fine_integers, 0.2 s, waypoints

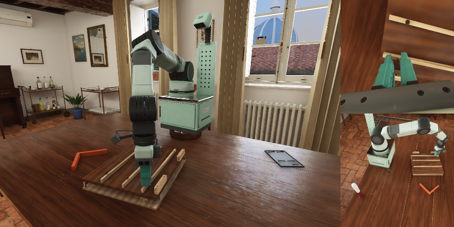R 559 185 69, 0 0 -100, -79 -61 0, 17. Camera 928 534 406, -80 -55 -24, -57 82 -1
55866,18466,6931,-28186,13850,-22,1684

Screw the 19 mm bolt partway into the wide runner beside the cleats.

55847,18522,6938,-30481,7319,-121,1684
